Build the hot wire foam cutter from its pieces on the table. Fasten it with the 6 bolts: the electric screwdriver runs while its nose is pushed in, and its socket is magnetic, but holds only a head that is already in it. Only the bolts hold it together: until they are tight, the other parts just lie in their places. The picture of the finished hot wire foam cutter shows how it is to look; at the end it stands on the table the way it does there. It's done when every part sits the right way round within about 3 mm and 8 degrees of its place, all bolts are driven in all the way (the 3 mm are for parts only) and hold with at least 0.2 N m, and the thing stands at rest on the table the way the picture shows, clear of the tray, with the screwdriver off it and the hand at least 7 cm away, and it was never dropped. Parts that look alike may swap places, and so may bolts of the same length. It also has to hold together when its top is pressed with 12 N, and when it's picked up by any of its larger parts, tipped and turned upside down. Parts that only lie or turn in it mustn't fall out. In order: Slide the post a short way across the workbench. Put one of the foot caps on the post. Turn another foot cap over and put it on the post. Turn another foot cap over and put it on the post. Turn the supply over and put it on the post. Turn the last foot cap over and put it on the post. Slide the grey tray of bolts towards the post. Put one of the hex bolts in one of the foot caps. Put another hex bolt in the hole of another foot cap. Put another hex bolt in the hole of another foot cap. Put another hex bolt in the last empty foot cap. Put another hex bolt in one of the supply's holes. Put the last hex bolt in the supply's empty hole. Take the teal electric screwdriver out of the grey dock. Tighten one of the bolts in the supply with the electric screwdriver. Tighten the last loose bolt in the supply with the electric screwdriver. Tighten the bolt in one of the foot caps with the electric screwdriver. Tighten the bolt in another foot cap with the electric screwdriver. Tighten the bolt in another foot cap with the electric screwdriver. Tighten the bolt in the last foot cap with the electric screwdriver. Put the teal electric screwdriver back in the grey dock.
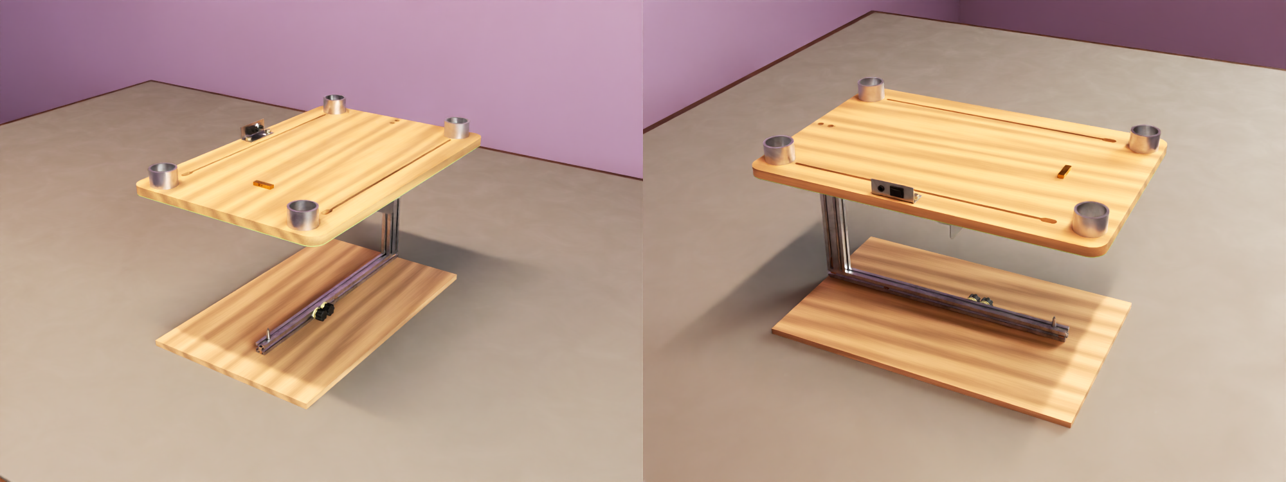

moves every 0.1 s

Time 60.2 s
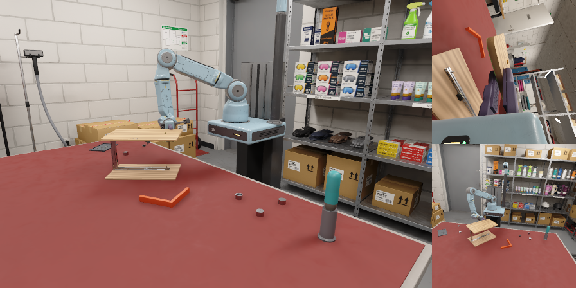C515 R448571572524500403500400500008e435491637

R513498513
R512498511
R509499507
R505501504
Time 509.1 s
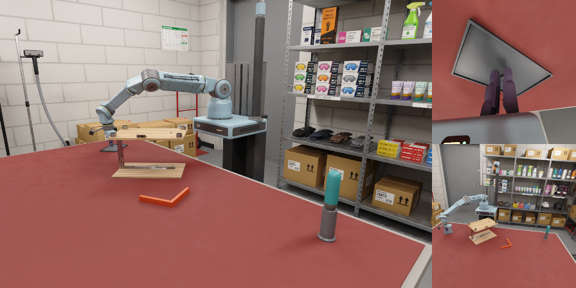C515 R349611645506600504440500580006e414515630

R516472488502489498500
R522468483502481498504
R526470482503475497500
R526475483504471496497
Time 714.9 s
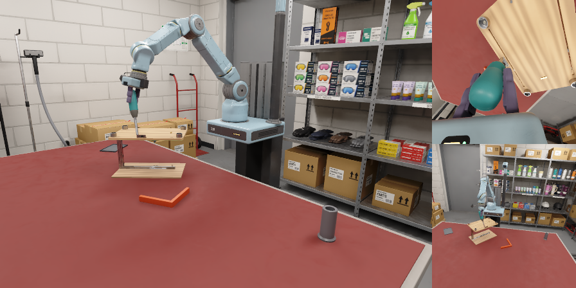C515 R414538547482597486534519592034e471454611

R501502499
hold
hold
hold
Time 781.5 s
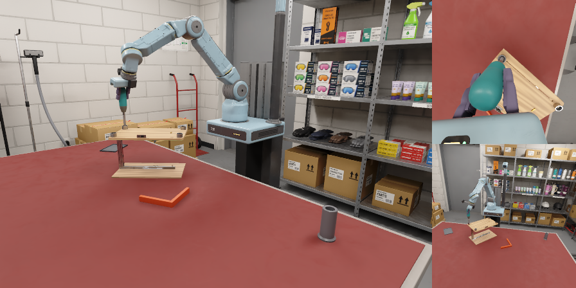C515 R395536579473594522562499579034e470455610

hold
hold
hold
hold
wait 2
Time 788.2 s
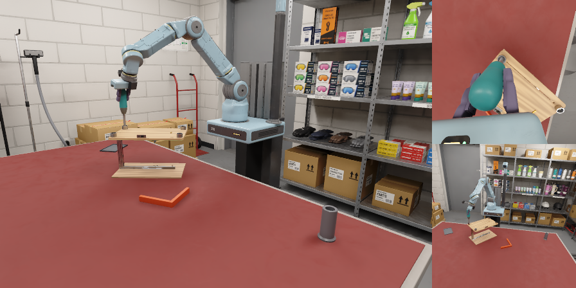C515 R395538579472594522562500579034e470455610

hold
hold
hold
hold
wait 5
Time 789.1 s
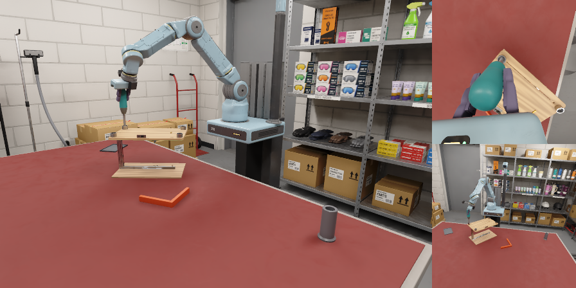C515 R395538579472594522562500579034e470455610

hold
hold
R499505500e495502504
R499503499500499499500
R499501500
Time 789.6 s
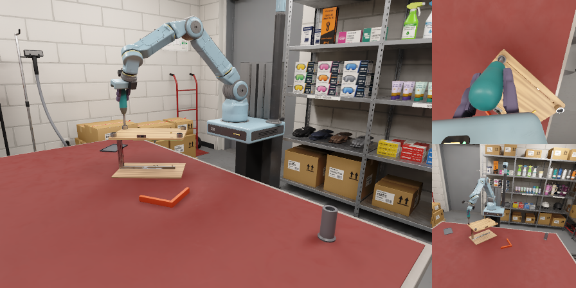C515 R395538579473594522561499579034e469455611

R500499500499498500500
R500498500499496500500
R500499500
R500498499500499500500
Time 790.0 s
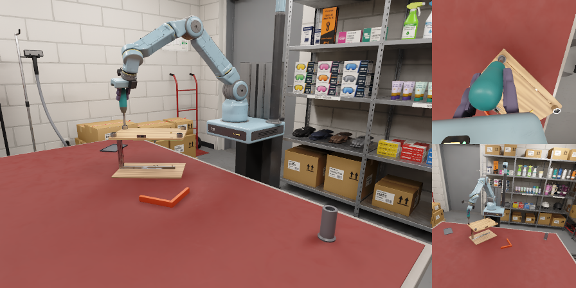C515 R394537579472594520558500581034e469455612

hold
R500497500
R500496500
R500496500499499500500
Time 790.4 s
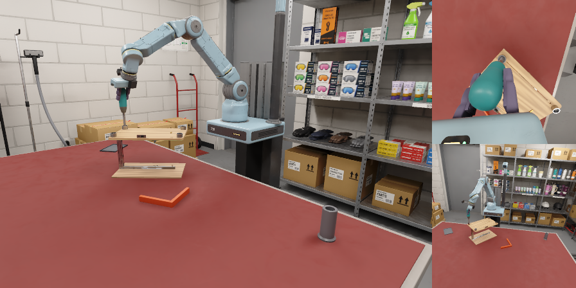C515 R394537579472594521558499581034e469455612

R500496500
R500497500
hold
hold
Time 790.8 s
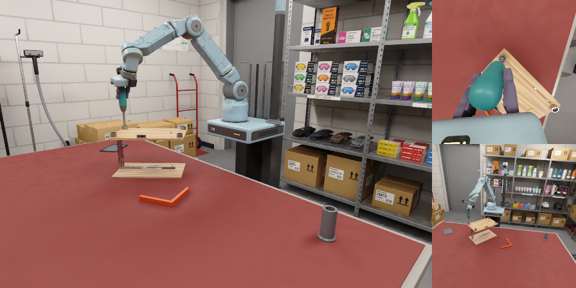C515 R394535579472594520557500582034e469454612

hold
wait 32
R500495500
R500490500
R502483500
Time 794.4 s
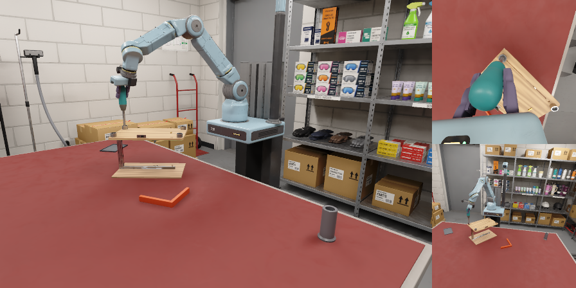C515 R394534579472594520558500582034e470454613

R503479500
R508480500
R515485499500501500500
R526489498500503500500
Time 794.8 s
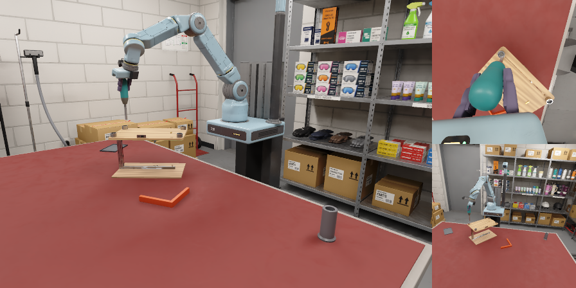C515 R398526579472594520558500582034e474450614

R536492498500504500500
R544495499500504500500
R549498500500505500500
R551500500500505500500
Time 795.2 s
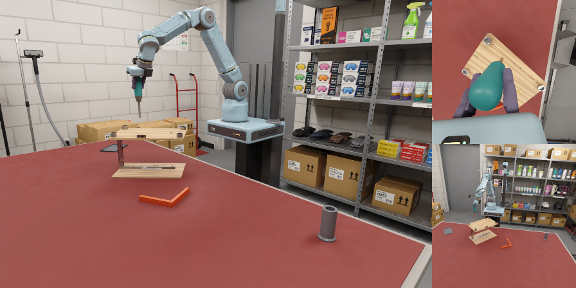C515 R416524578473594522563500578034e486443616

R551501499500506500500
R552503499500506500500
R552504499500506500500
R551505498500505500500
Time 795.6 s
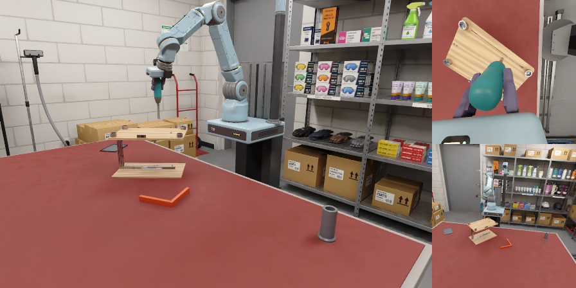C515 R438525577475594524569500572034e498437619

R550506497500505500500
R545508497500504500500
R540509498500503499500
R530508499500503499500
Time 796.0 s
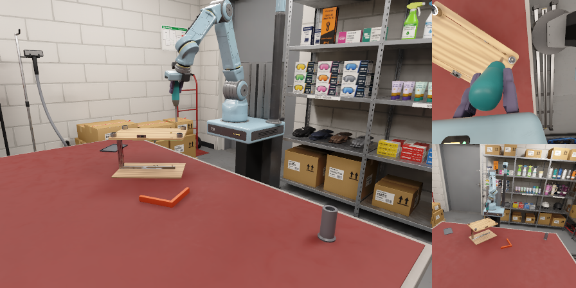C515 R458529576476594525573500568034e505434620

R520507500
R511504500
hold
hold
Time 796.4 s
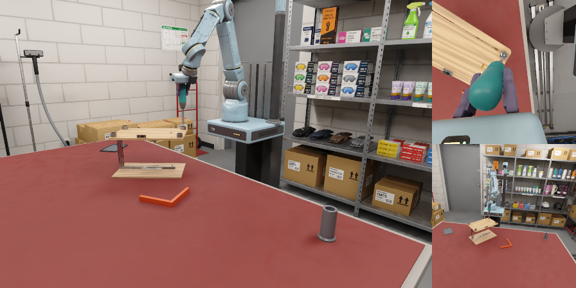C515 R464531576477594526575500566034e507434620

hold
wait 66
R500499501500500501500
R502500504499500502500
R504502507497500503500
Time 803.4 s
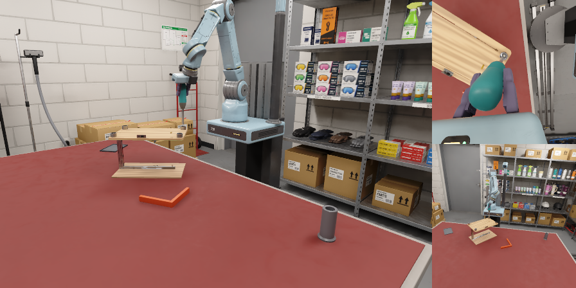C515 R464532577476594525575502566034e508434621

R506503511495500504500
R507504513495500504500
R505505509496500503500
R502506503
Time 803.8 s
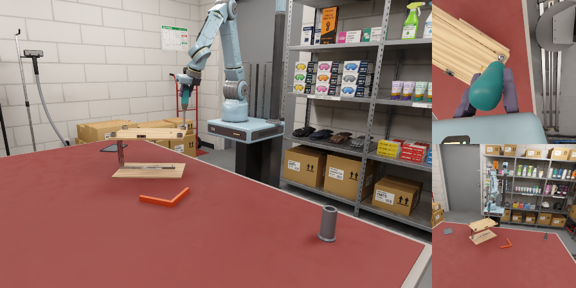C515 R466534581471594519574510566034e511432625

hold
hold
hold
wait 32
R500500500
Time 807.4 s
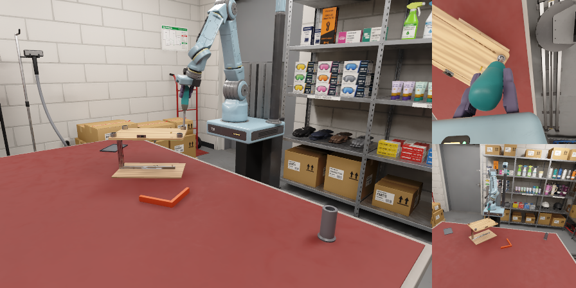C515 R466535581471594519574509566034e511432625

R500500498
R499500497501501500500
R499500497502501500500
hold
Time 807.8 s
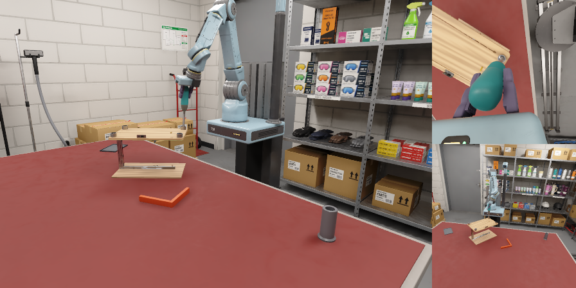C515 R466535580471594520575509566034e510433623

hold
hold
hold
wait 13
R500501500
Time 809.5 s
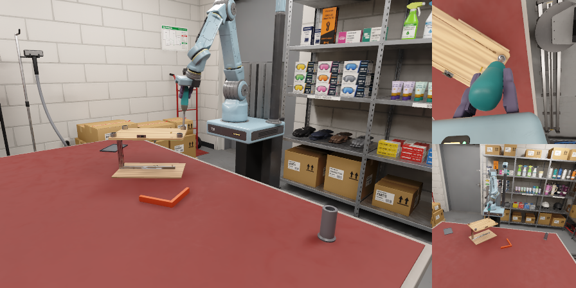C515 R466535580471593521575508566034e510433623

R500503500
R500503500
hold
hold
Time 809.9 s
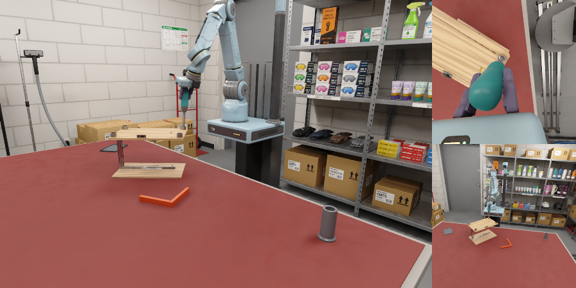C515 R466536580472594521575508566034e509433622

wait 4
R500499499500500500500
R498499498501500498500
R497498496503499497500
R496498495504499496500
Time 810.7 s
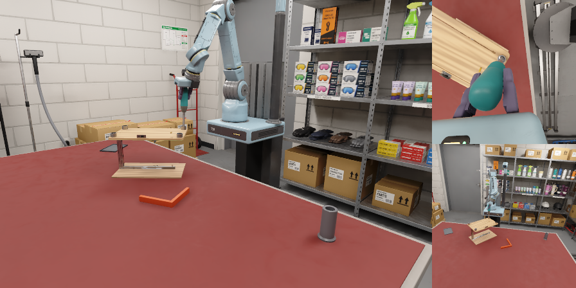C515 R465536580473594522575506566034e508434621

R496498495503500497500
R497499497502500498500
hold
hold
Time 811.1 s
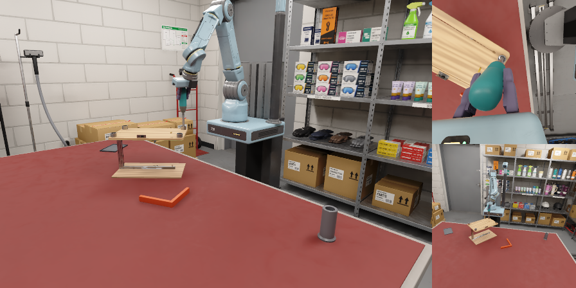C515 R464536578477594526575500567034e506435619

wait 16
R500500500
R500501500
R499503500
hold
R499503500
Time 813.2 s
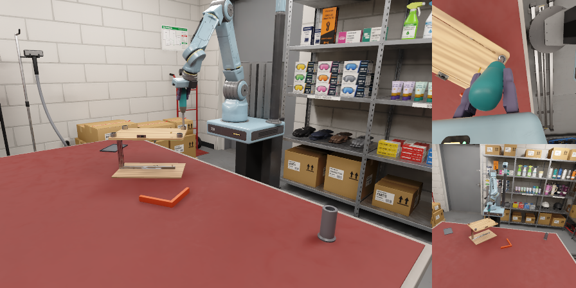C515 R464536578477594526575500567034e506435619

hold
R500503500
hold
R500503500
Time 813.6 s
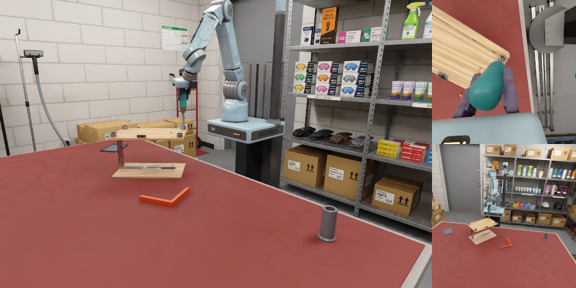C515 R464536578477594526575500567034e506435618

hold
R499504501
hold
hold
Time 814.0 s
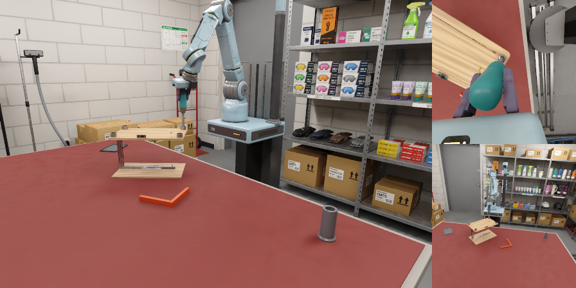C515 R464537578477594526575500567034e505435618

hold
hold
hold
hold
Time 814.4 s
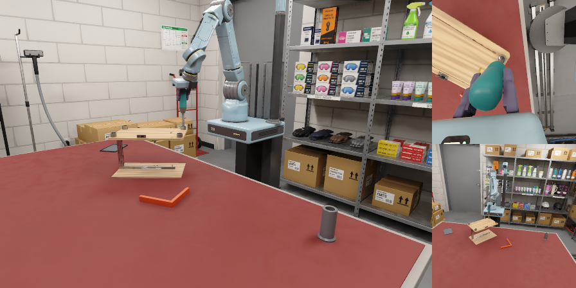C515 R464537578477594526575500567034e506435618

R500504500
hold
hold
hold
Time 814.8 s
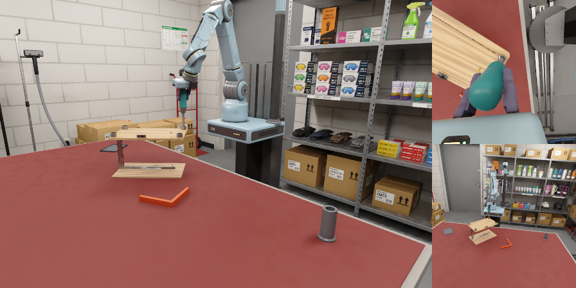C515 R464537578477594526575500567034e505435618

hold
hold
hold
hold
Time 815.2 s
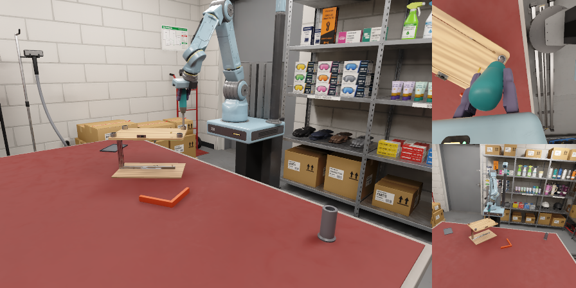C515 R464537578477594526575500567034e505435618

hold
hold
R499503500
hold
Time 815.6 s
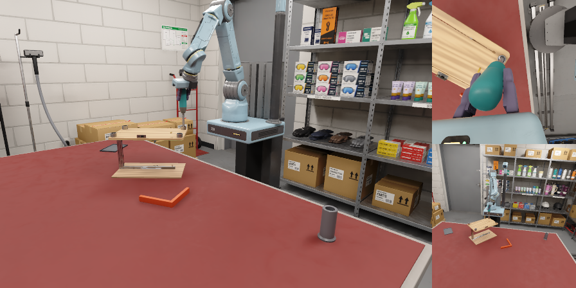C515 R464537578477594526575500567034e505435618

hold
R500504501
hold
hold
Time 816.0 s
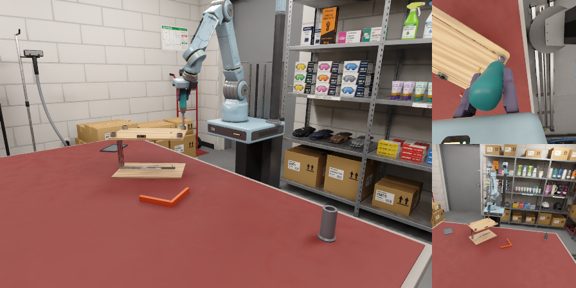C515 R464537578477594526575500567034e506435618

hold
hold
hold
hold
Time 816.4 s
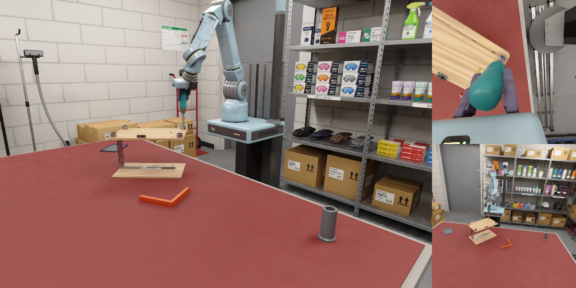C515 R464537578477594526575500567034e505435618

hold
R499504500
hold
hold
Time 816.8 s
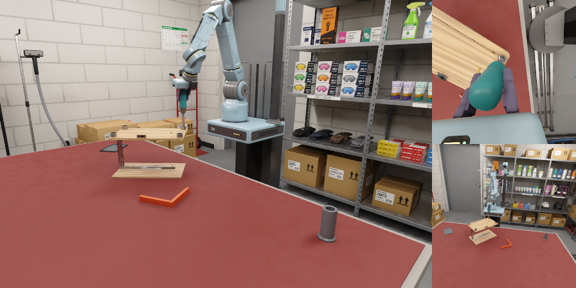C515 R464537578477594526575500567034e505435618

hold
hold
hold
hold
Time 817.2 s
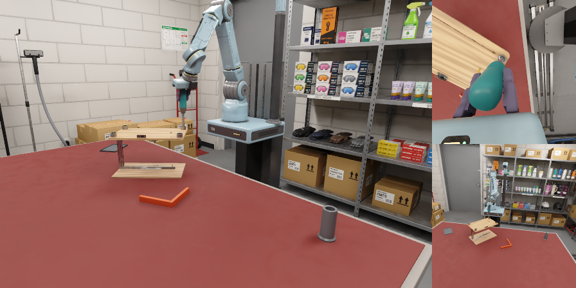C515 R464537578477594526575500567034e505435618

hold
hold
hold
hold
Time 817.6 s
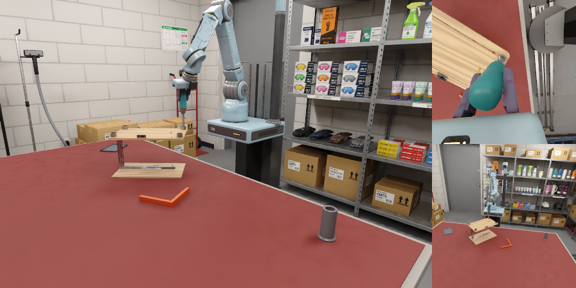C515 R464537578477594526575500567034e505435618

R500504500
hold
hold
hold
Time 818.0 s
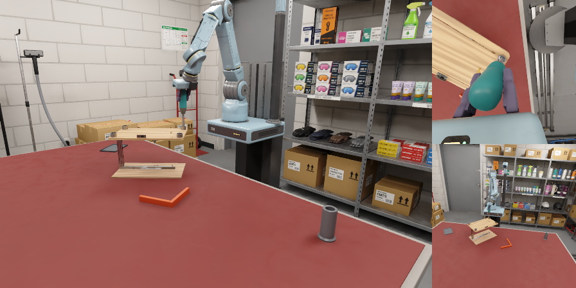C515 R464537578477594526575500567034e505435618

R499504500
hold
hold
hold
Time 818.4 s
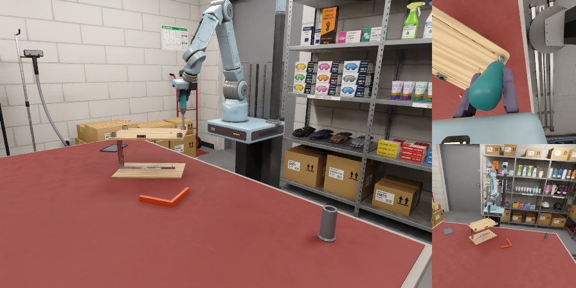C515 R464538578477594526575500567034e505435618

hold
R499504500
hold
hold
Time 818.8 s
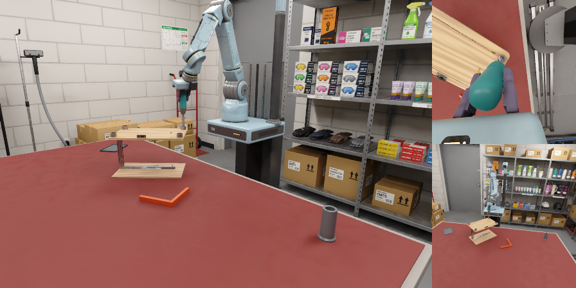C515 R464538578477594526575500567034e505435618

hold
R500504500
hold
hold
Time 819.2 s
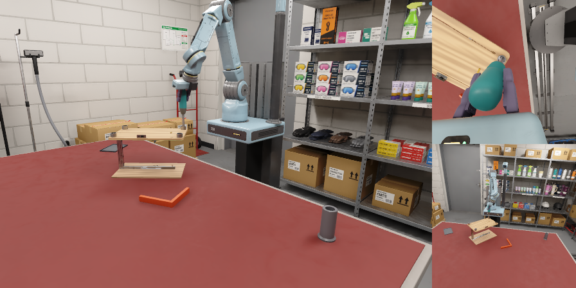C515 R464538578477594526575500567034e505435618

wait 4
R499503500
R499500500500499500500
R499498500500498500500
R499498500500497500500
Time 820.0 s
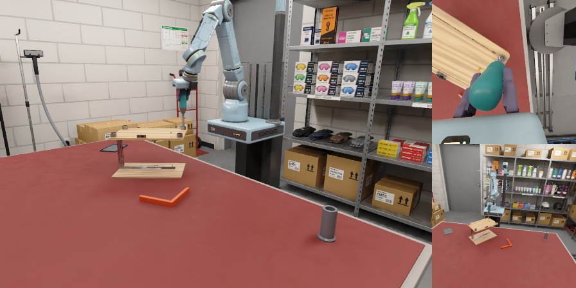C515 R464537578476594526573500568034e505435618

R499498500500497500500
R499498500
R500497500
R500496500499499501500
